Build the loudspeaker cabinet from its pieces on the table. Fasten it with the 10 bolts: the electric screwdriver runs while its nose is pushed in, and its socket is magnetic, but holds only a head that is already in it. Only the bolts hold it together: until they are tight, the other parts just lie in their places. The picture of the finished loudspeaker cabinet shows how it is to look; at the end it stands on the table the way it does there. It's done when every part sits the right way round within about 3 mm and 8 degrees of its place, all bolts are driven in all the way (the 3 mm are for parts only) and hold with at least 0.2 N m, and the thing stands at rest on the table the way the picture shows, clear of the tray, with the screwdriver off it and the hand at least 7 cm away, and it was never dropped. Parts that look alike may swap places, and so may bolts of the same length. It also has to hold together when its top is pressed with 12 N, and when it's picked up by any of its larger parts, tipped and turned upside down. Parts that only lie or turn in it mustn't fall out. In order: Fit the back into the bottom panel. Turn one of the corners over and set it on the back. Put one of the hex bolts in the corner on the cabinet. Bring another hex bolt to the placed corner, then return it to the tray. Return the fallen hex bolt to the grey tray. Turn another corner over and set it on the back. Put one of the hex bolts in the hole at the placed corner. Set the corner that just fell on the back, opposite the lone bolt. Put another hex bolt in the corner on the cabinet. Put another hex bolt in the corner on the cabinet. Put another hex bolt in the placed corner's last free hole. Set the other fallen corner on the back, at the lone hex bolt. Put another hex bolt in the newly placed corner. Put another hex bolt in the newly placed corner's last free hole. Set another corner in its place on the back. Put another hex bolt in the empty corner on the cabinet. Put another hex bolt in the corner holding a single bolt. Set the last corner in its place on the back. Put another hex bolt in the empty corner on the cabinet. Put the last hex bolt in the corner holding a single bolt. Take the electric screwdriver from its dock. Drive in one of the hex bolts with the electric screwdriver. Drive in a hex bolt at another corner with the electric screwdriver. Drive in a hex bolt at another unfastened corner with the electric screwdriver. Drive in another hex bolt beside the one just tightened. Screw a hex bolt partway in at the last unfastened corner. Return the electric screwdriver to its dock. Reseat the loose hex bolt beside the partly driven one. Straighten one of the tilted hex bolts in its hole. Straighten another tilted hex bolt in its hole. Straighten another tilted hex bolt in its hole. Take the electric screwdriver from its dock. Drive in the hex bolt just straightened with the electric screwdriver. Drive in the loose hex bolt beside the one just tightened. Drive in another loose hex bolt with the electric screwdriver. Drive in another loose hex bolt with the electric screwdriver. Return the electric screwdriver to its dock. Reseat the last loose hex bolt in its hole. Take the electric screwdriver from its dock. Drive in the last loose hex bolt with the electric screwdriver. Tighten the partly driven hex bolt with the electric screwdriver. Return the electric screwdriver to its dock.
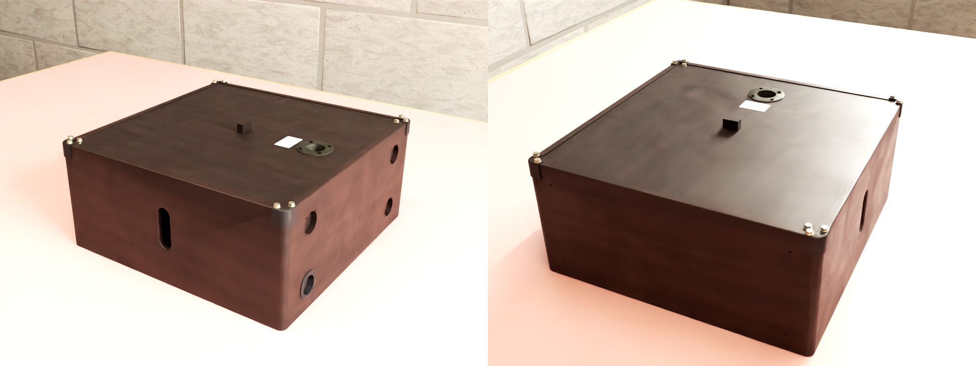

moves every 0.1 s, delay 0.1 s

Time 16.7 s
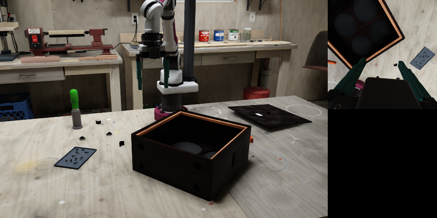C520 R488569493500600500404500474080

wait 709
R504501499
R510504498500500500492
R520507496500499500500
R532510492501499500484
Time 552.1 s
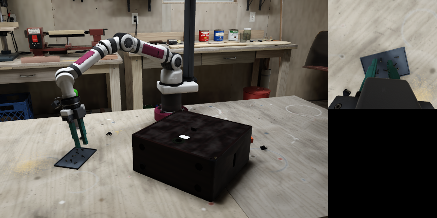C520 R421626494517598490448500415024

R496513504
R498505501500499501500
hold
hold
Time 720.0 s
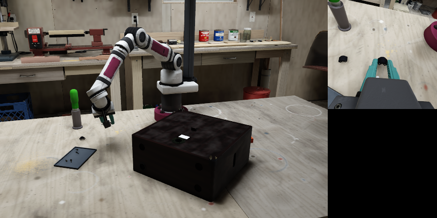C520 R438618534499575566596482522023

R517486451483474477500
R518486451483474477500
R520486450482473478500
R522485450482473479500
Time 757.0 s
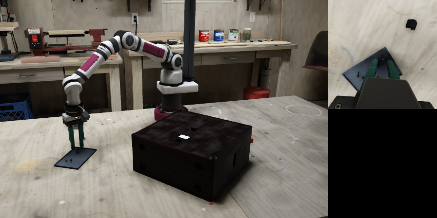C520 R412633506496600505578500563017

R499505500
R499505501
R500504501
R500504500
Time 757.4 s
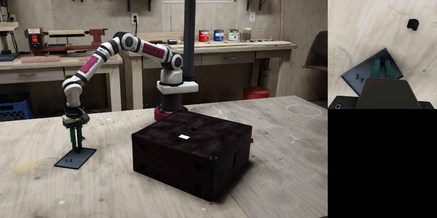C520 R411635506496600505578500563011

R500504499
R500504500
R500504501
R500500500
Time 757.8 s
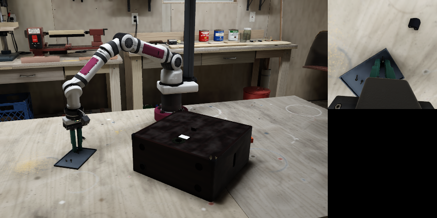C520 R411637506496600505578500563011

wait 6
R500500500500500500489
hold
hold
hold
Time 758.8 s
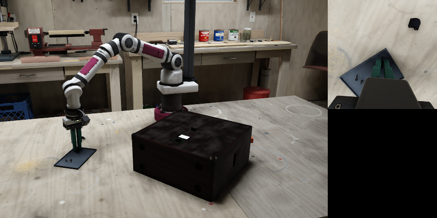C520 R411637506496600505578500563006

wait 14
R500499501
R501496501
R500492501
R500487500
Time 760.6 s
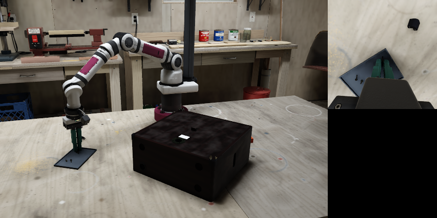C520 R412636507496600505578500563006

R501481498499500499500
R505476494497499497500
R512473489493498495500
R522471482486497492500
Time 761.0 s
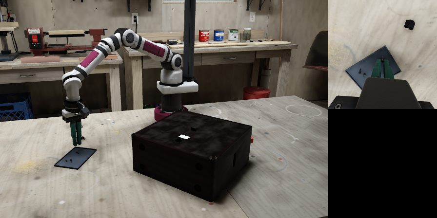C520 R412628505497600503577500563006

R532472475481496487500
R542473470477495483500
R548474468475495480500
R550475469475495477500
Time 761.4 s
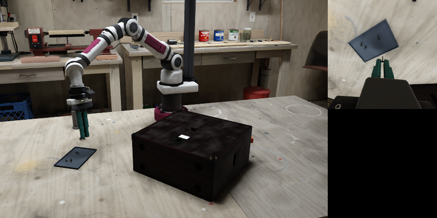C520 R426616495514596478574505567006

R551475470475494475500
R552474471476493474500
R553475472477492472500
R554477473479491470500
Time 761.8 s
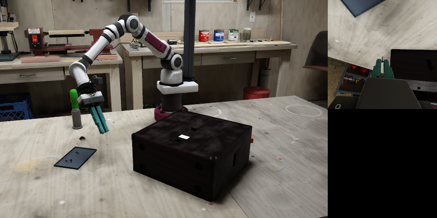C520 R448605482546573450570504571006

R549481476482492471500
R539488481485493476500
R527495487489495482500
R516500494494497489500
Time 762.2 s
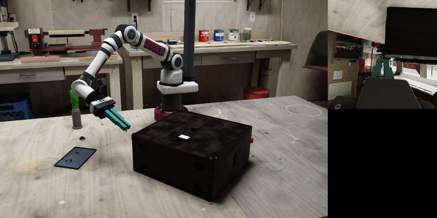C520 R468597472574535443561498579006

R507503498498499495500
hold
hold
hold
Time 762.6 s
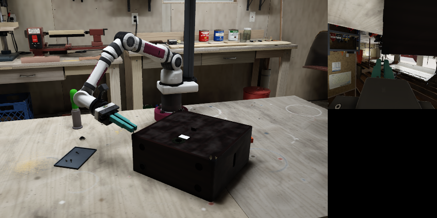C520 R473597470579524443559496581006

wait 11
R501501499501500500500
R501502498501500499500
R501502498501500499500
R500502498
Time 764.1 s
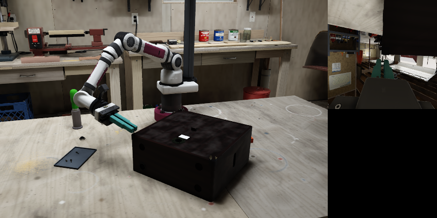C520 R473598470579524444559495581006

R500502499501500500500
hold
R500501501
hold
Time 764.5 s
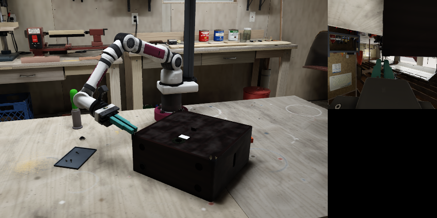C520 R473599469579525444559494581006

R500501500
R500501500
hold
R500502501
hold
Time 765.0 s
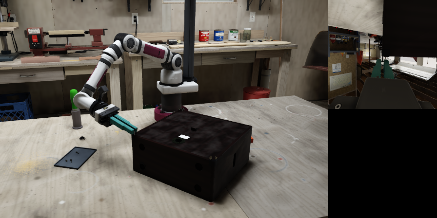C520 R473599470579524444559494581006

R500500500500500500500
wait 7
R500500501
R500501501
R500501501
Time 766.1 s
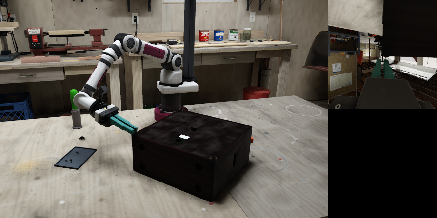C520 R473599470579524444559494580006

R501501501
hold
hold
R501501500
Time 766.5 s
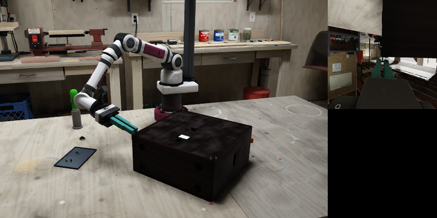C520 R473599470579524444559494580006

R501502500
R500503500
R500503500
R501503500
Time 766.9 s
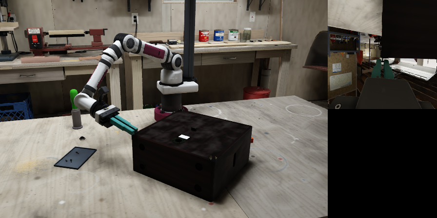C520 R473600470579524444559494580006

R501502501
R501502501
hold
hold
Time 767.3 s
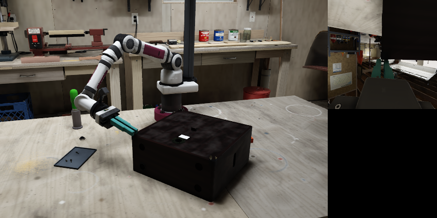C520 R473600470579524443559494580006

hold
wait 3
R500503501
hold
hold
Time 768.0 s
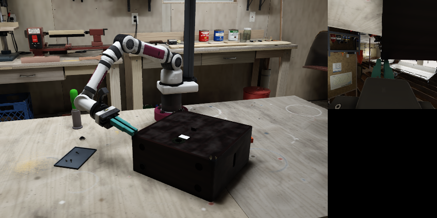C520 R473601470579523443559494580006

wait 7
R500502500
R500503500
R500503500501500501500
R500503500501500501514
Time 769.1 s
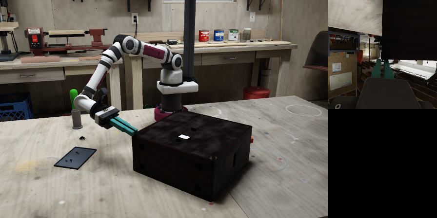C520 R473601470579523444559494581006

hold
R500503500500500501505
hold
hold
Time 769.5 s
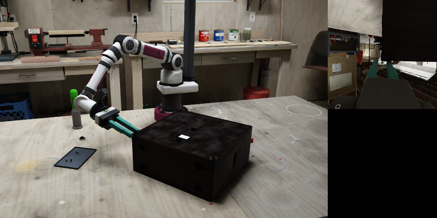C520 R473601470579524444559494581014

hold
hold
hold
hold
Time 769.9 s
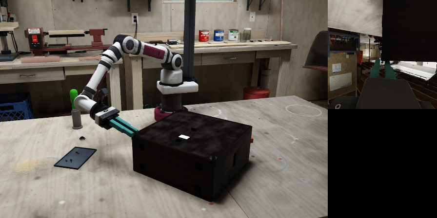C520 R473601470579524444559494581011

hold
hold
hold
hold
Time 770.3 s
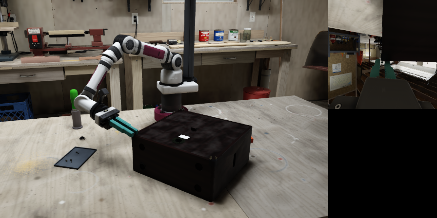C520 R473601470579524444559494581011

hold
hold
hold
hold
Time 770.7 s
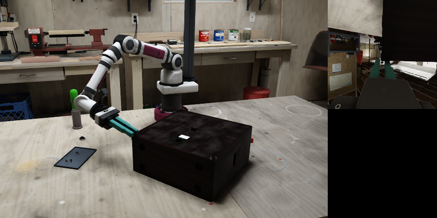C520 R473601470579524444559494581011

hold
hold
hold
hold
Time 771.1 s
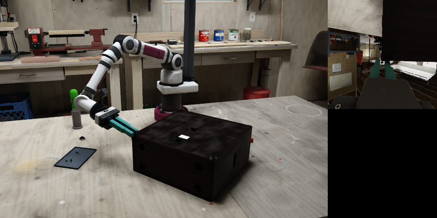C520 R473601470579524444559494581011

hold
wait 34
R500499500
R499497500
R498493501
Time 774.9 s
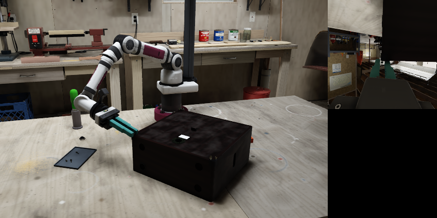C520 R473601470579524444559494581011

R497488502
R496486503500500502500
R493487504497499506500
R490490504493498511503
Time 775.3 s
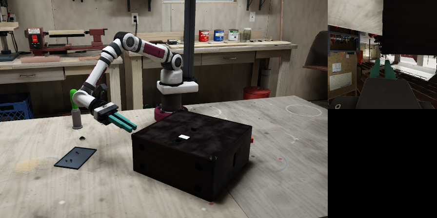C520 R472597471579525444559495580011

R485496505488496519500
R482502506485494526505
R480507507484491531500
R478509508484489533503
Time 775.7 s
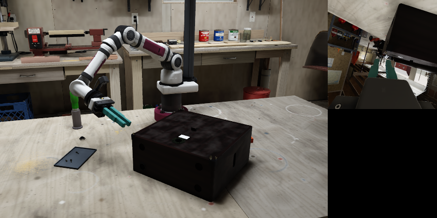C520 R466595473573537443552523582016

R477511508485488533500
R477512508486486533500
R479513509488483533500
R479514510490482533504
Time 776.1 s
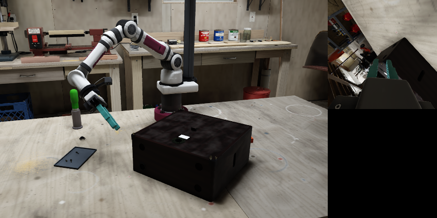C520 R456599477561557444515560578019

R478514511491480532500
R477513511493478531500
R477513511495477531500
R478513511497475530500
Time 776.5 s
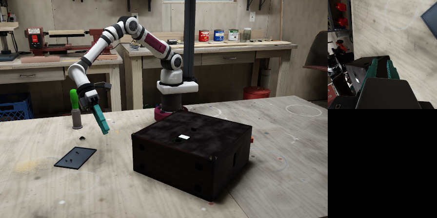C520 R446605481545574451462566565023

R478513512499474529500
R478513512500472527504
R478513512502471525500
R477513513505470524500
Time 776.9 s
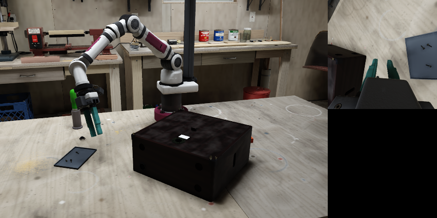C520 R437611486527588462417542537023

R477514514507469522500
R477515514508468521497
R478516515509468519500
R479517515512467516500
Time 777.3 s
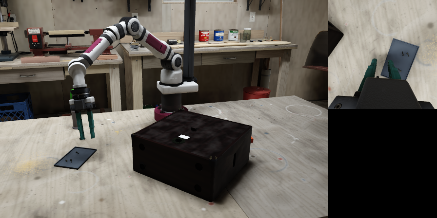C520 R426617492510597478401509494027

R479518515514467514500
R480520515515467512500
R481523514515469509500
R483523513513474507500
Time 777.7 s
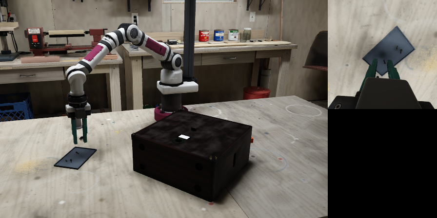C520 R417625499496600498415495447024

R487519509510482505500
R491513505507489503500
R496507502503495501500
hold
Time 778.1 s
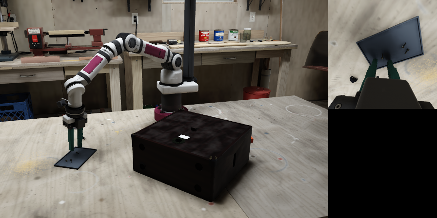C520 R411633503487599511435500424024

R500500501500500501500
hold
hold
hold
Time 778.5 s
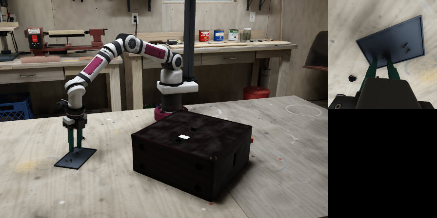C520 R411633503486598511436500423024

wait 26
R500500500500500500488
R500501500500499500500
R500503500
R501504499500498500500
R501505499500498500500
